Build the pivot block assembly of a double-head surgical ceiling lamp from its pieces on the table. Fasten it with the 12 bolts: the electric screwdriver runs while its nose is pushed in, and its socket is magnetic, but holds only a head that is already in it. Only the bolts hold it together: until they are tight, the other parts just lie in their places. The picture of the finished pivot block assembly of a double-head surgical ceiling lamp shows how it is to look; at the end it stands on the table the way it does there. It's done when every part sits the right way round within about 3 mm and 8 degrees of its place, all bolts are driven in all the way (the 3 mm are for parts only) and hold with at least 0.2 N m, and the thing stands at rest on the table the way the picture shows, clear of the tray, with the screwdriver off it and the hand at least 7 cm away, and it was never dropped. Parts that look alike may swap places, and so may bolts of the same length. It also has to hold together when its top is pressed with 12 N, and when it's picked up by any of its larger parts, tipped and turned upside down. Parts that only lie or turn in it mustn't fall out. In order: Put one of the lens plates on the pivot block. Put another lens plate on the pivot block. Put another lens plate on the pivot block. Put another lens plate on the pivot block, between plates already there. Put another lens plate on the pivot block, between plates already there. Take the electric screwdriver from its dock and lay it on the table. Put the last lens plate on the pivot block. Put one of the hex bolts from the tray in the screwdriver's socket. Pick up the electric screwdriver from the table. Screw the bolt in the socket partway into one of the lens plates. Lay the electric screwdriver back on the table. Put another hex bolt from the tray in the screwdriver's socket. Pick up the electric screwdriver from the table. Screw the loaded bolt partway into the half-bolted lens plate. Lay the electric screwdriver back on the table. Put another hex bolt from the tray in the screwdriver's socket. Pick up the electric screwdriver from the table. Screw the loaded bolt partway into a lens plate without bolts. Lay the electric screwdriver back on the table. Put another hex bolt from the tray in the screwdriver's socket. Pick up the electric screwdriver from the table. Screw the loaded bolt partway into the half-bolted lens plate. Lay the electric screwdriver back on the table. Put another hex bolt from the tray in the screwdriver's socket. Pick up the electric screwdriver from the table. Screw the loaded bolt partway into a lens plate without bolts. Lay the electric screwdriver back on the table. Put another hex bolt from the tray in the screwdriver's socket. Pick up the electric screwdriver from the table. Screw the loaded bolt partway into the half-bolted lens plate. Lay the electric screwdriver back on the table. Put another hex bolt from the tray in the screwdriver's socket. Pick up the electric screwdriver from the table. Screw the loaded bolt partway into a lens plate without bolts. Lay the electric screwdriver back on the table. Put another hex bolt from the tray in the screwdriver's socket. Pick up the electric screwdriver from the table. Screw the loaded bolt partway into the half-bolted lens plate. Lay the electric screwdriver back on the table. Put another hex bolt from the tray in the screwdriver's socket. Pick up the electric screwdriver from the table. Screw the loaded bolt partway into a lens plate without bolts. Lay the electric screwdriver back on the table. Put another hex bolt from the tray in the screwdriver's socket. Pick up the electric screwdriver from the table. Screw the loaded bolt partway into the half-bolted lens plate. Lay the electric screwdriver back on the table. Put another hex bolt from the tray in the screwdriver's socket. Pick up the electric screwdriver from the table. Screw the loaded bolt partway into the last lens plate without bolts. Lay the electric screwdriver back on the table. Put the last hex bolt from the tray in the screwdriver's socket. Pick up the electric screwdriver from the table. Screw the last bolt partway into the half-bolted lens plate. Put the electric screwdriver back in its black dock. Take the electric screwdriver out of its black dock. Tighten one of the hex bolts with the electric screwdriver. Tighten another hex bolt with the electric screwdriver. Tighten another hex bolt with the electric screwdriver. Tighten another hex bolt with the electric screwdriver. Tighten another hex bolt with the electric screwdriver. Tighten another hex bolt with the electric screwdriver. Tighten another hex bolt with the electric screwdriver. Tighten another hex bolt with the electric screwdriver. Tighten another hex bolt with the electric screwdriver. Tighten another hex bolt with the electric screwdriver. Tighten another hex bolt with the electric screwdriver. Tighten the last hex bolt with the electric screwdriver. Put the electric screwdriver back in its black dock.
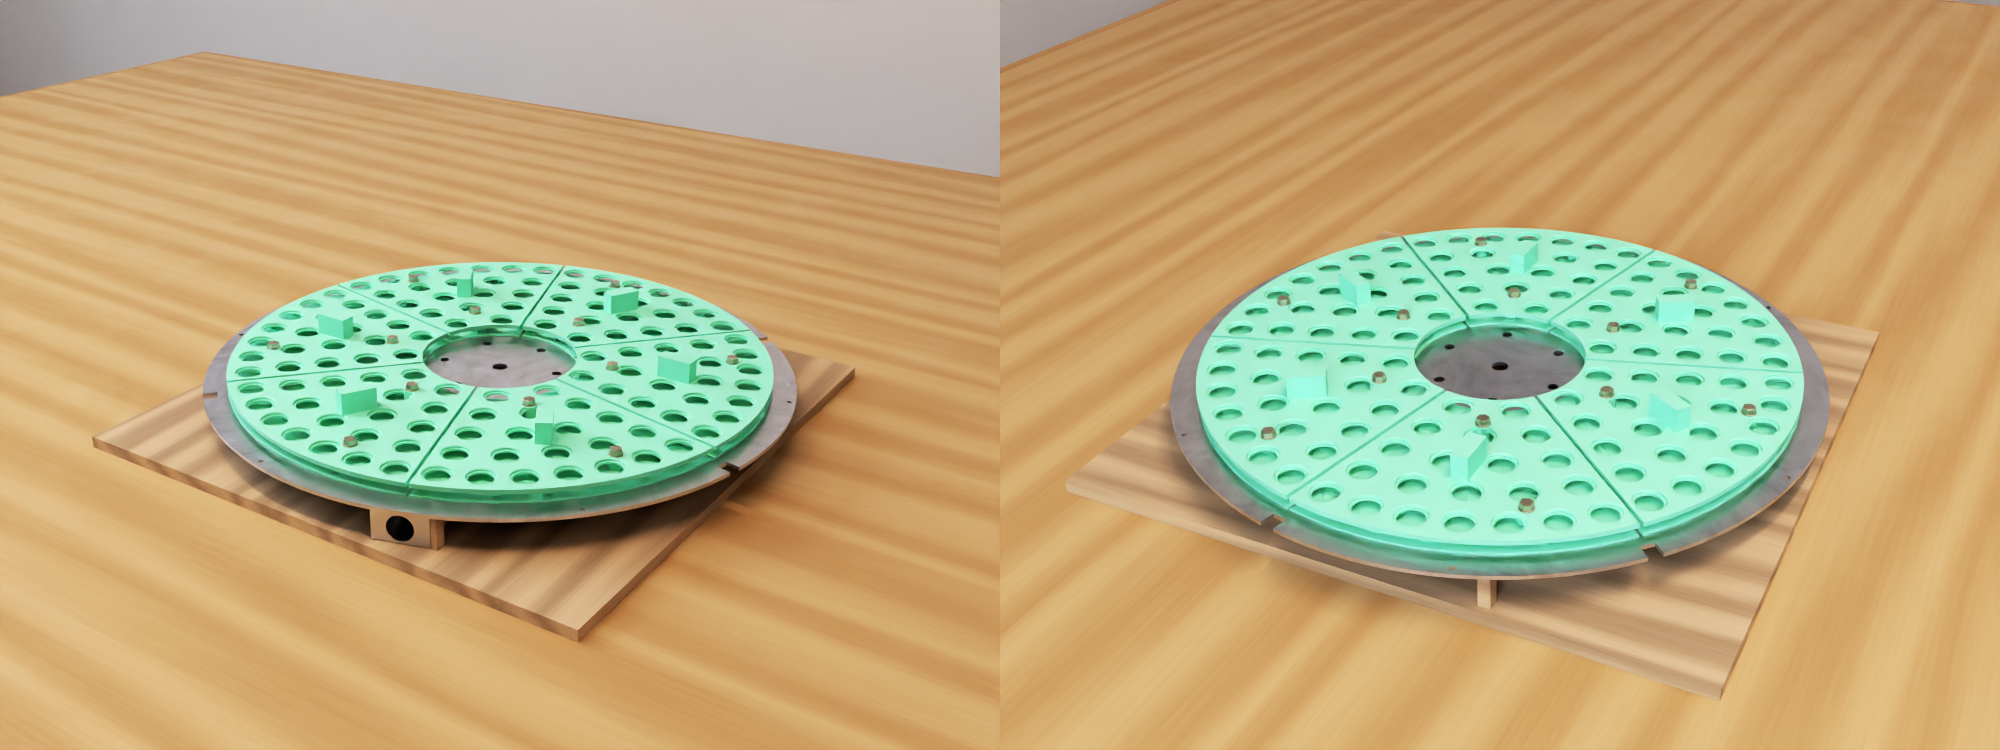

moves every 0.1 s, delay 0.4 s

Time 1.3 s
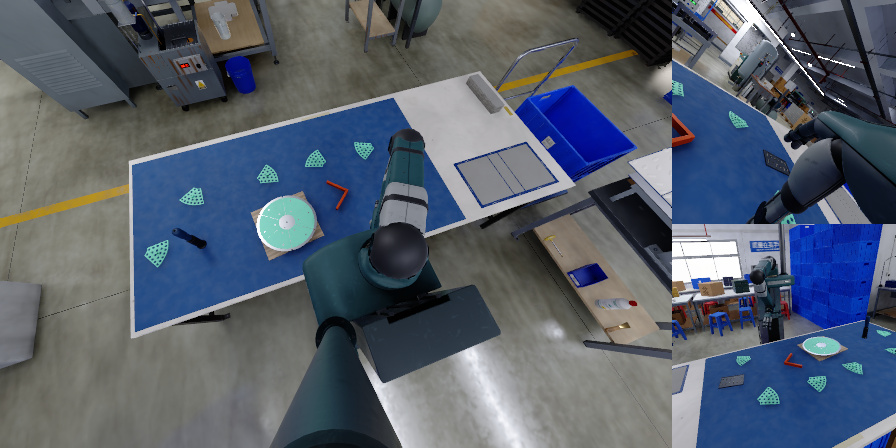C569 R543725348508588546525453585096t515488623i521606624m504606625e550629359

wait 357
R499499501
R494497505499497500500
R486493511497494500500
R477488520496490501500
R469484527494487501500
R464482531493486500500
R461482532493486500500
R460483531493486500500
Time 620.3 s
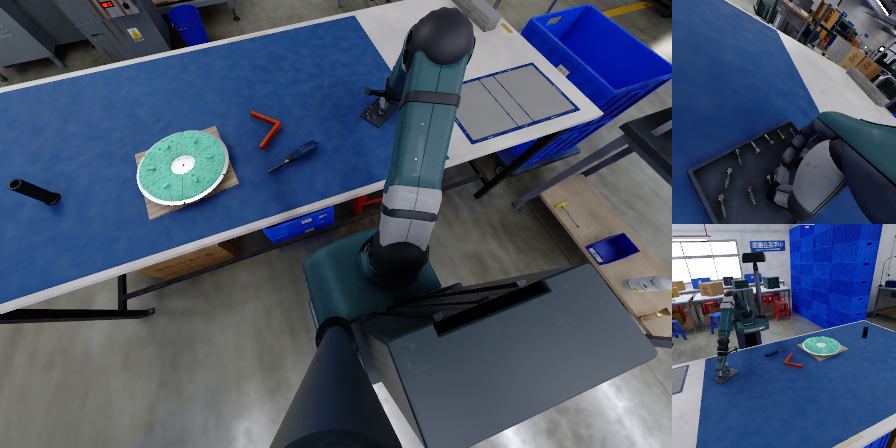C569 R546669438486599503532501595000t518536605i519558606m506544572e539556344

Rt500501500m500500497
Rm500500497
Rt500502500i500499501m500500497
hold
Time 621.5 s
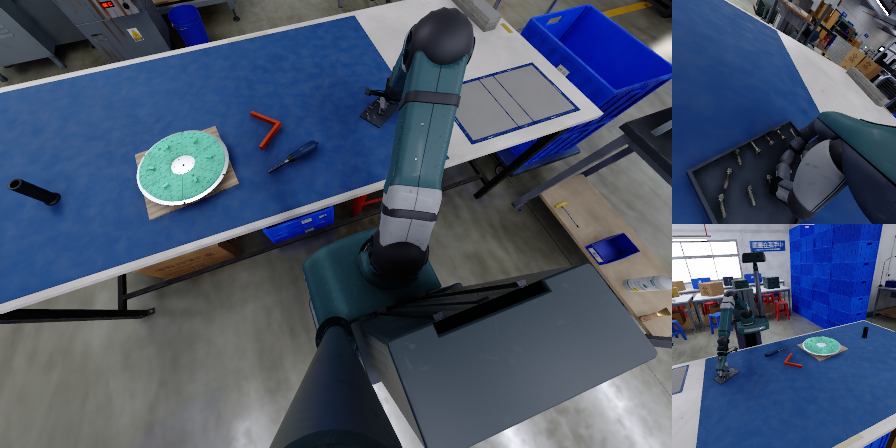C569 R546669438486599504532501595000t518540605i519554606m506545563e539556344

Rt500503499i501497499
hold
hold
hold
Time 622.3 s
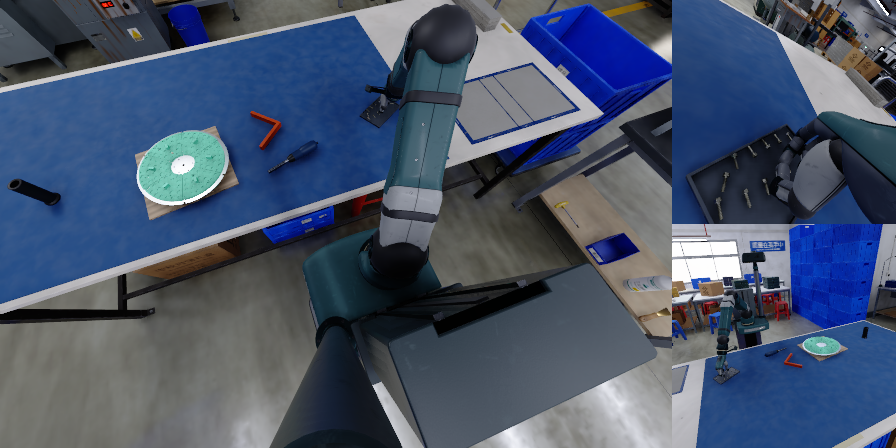C569 R546666438486599503532501595000t518540605i520553607m506545563e539555343

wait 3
R500493500
R500484499
R493473498500499500500
R483466497500497500500
R469471496501494500500
R456484493501491499500
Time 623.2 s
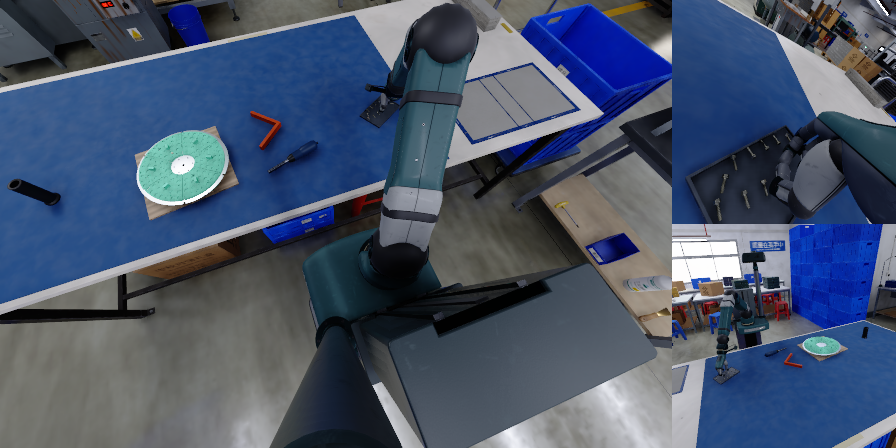C569 R546664438486599503532501595000t518540605i520553607m506545563e539554342

R448495492501490500500
R444499490501490500500
R444500487501490500500
R445499486501490500500
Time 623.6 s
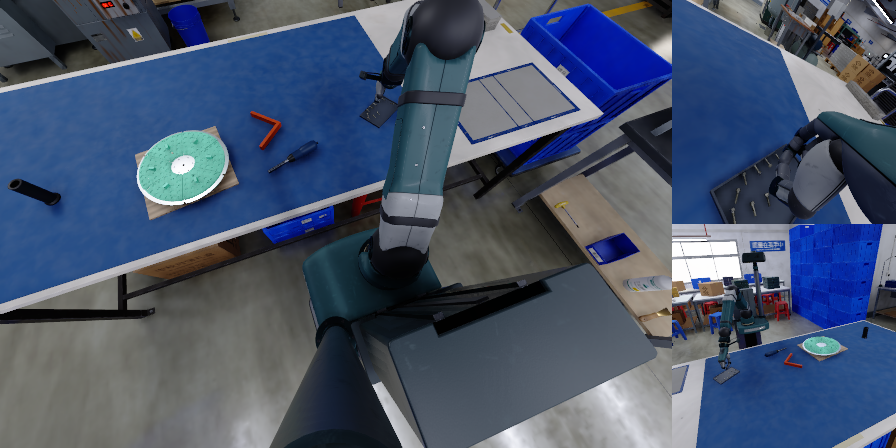C569 R537653437487599504526500596000t518540605i520553607m506545563e536548337

R445499483501490500500
R446500480501490500500
R447501478502489500500
R448501478502489500500
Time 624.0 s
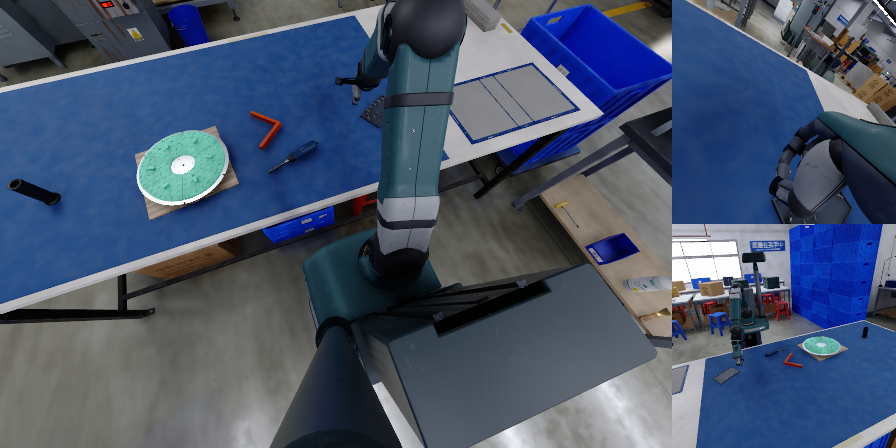C569 R515652432487599503511498599000t518540605i520553607m506545563e528545334

R450500476501490501500
R451500473501490501500
R451499470501489501500
R452498469501489501500t501503499
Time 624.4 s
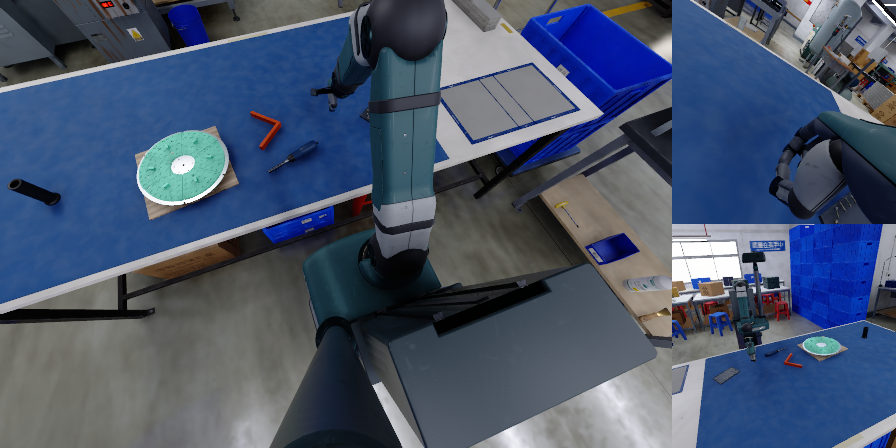C569 R494652424487599504496496600000t518540605i520553607m506545563e520542330

R454499468501489501500
R455499466501489501500
R456499464501489501500i500497498
R457500462501489501500
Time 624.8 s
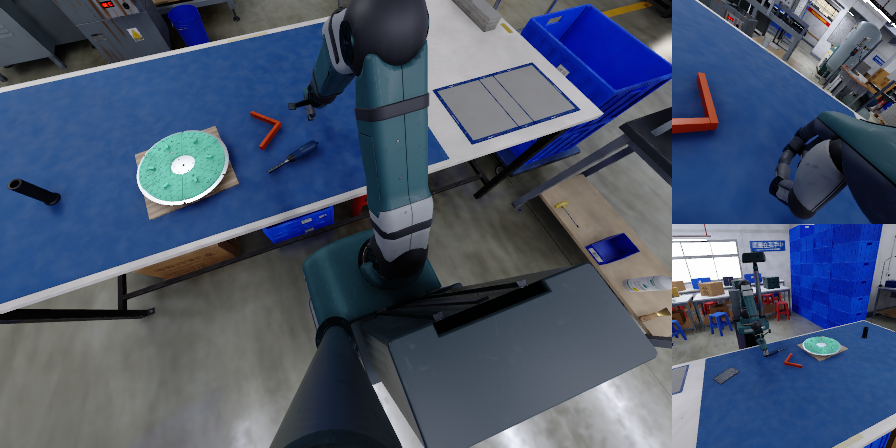C569 R474652413486599504481494598000t518540605i520553607m506545563e514540325

R459500461501489501500
R461500459501488501500
R463500458501488501500
R464501459501489501500
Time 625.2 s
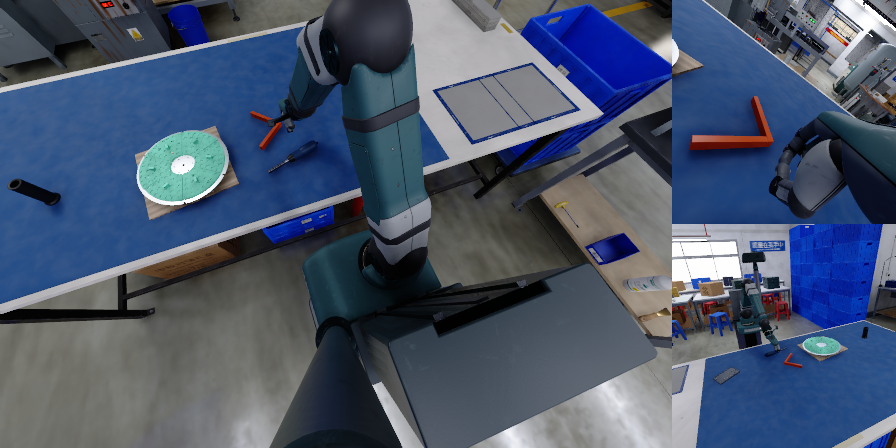C569 R456651399485599503466492594000t518541606i519553607m506545563e508538320

R469506464501490501500
R476514471501492501500
R484521480500495501500
R490525489
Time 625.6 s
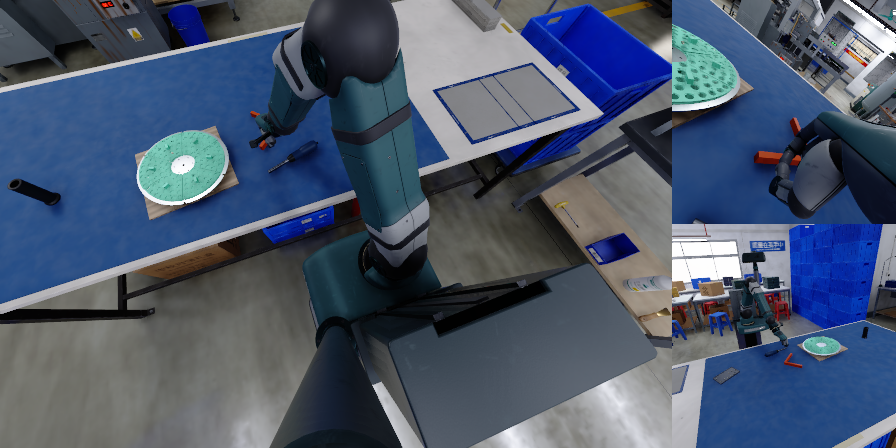C569 R441652383483599503451489586000t519541606i519553607m506545563e503537314

R495523494
R498518497
R500510498
hold
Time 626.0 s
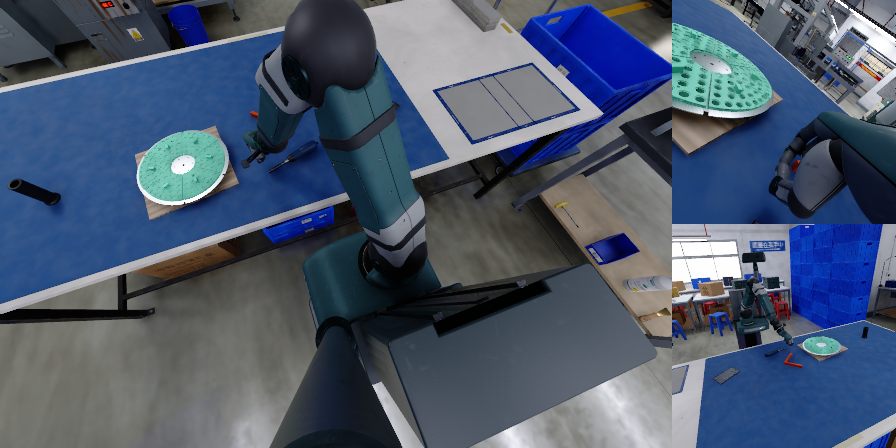C569 R432658373482598502443488581000t519541606i519553607m506545563e498538312

R500500500500500500500
hold
hold
hold
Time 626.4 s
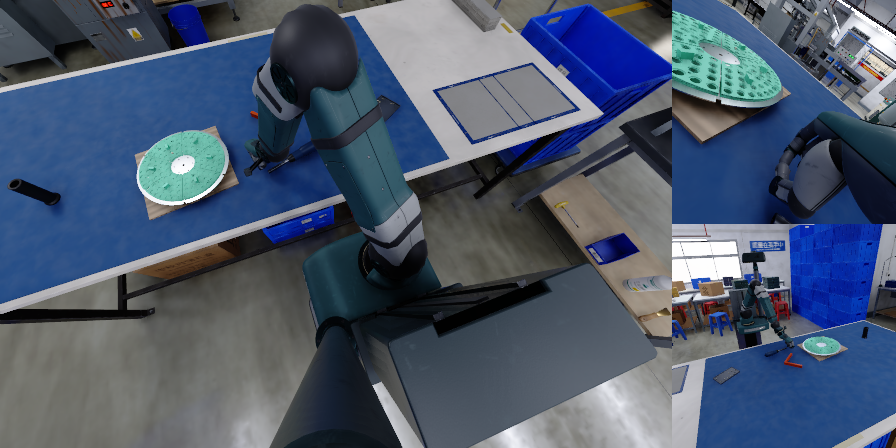C569 R431664372482598502443488581000t519541606i519553607m506545563e494542316

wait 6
R501501499499500499500t500505497i501495497
R503502496496500497500t500506497i501494497
R504502494494501495500
R504502493493501494500
R505502492493501494500
R506502492492501494500
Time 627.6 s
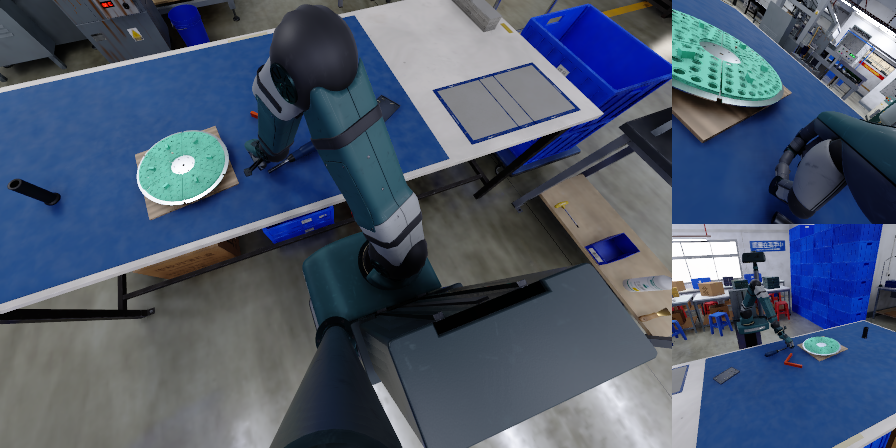C569 R431665371483599500442490581000t519541606i519553607m506545563e494542316

R506502492492501494500i501494496
R505502492492501494500
R505503492492501494500
R505503493492501494500
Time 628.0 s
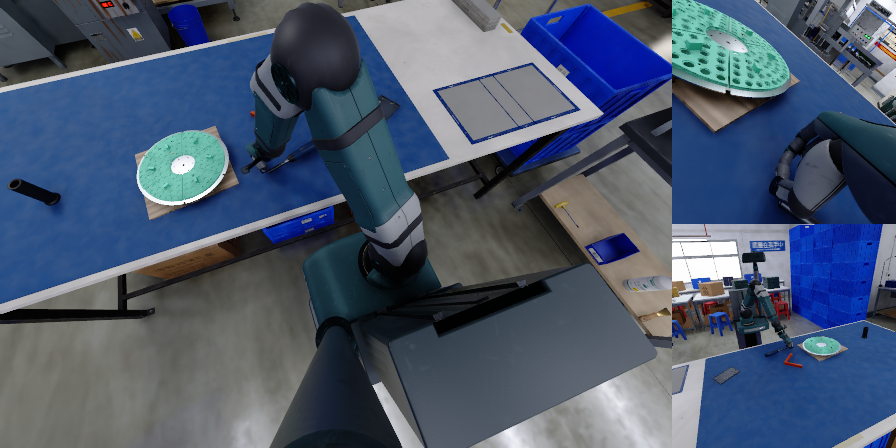C569 R434666368491599490443503582000t518541606i519553607m506545563e494541315

R505503495494501495500
R505503497495501496500
R504503499
R503502501499501499500
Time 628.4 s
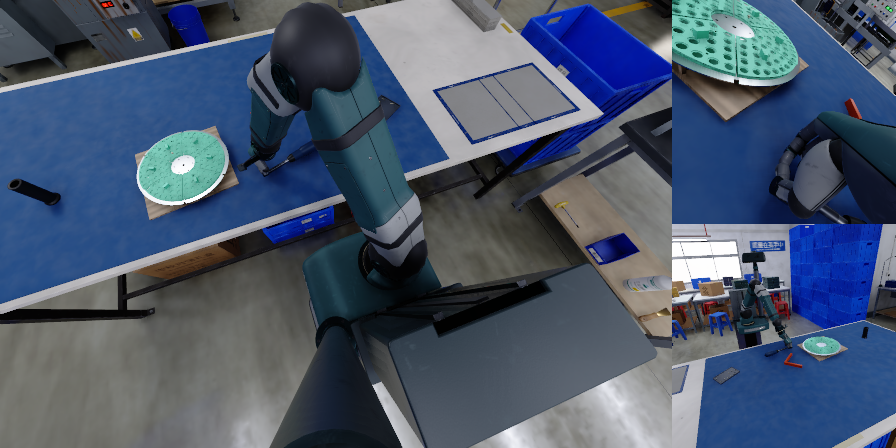C569 R436667364499598479446517582000t518541606i519553607m506545563e494541314

R503501501
hold
R501501501
R501501501
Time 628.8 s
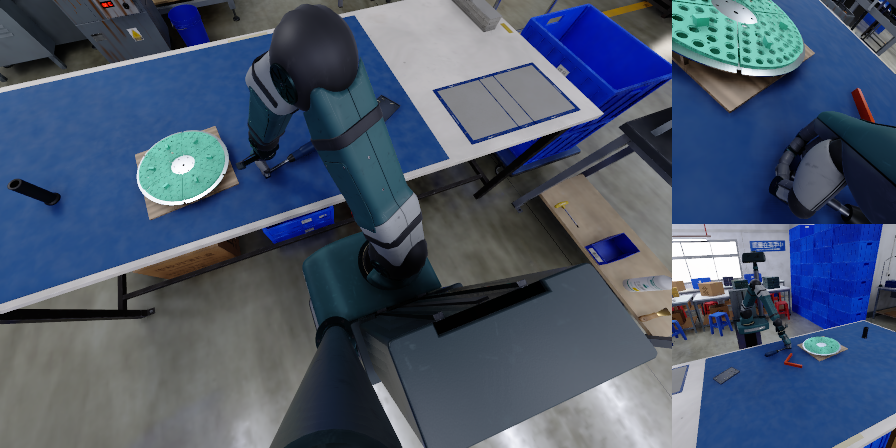C569 R438668363504596474448524582000t518541606i519553607m506545563e494542315

R502501501503499502500
R502500500507499506500
R502500500510498509500
R502499500512498510500
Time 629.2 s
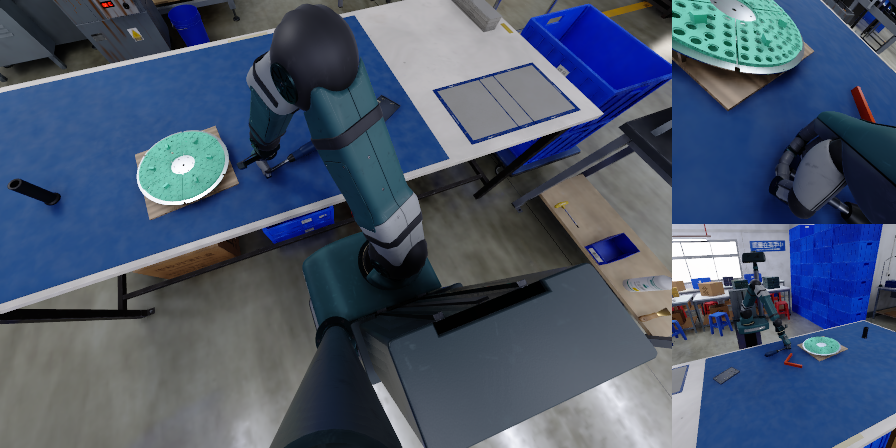C569 R439668363504596474448524582000t518541606i519553607m506545563e494542315

R502500500513498511500
R501500499514498511500
R501500499514497511500
R501501499513498510500
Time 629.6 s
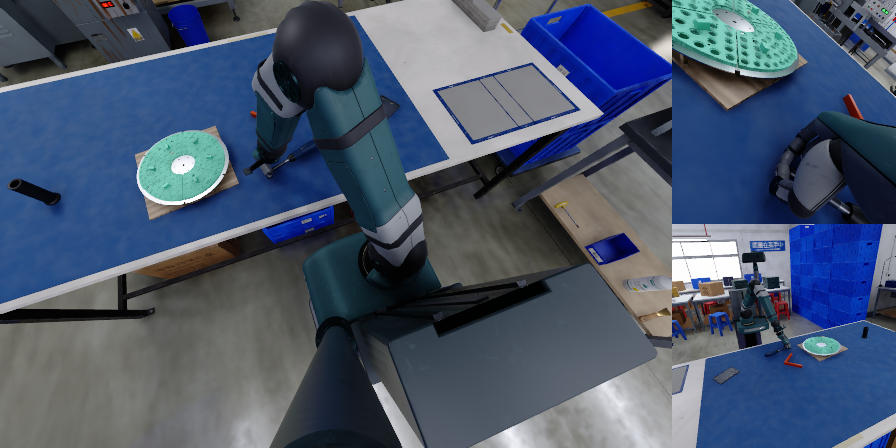C569 R439668364496599484445511583000t518541606i519553607m506545563e495541315

R501501499510498508500
R501500499507499505500
hold
R501500500500500500500
